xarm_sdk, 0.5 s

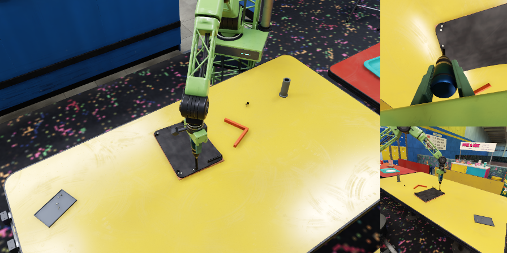R 969 108 917, 0 0 -100, -69 -72 0, 36. Base. Camera 1764 400 1971, -63 -25 -73, -34 94 -3
arm.set_servo_cartesian([969.1, 107.6, 917.3, 179.9, 0.0, -43.7])
arm.set_gripper_position(292)
base.move(0.0, 0.0, 0.0)

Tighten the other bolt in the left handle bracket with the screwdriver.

arm.set_servo_cartesian([969.3, 107.6, 911.3, 180.0, 0.1, -43.7])
arm.set_gripper_position(0)
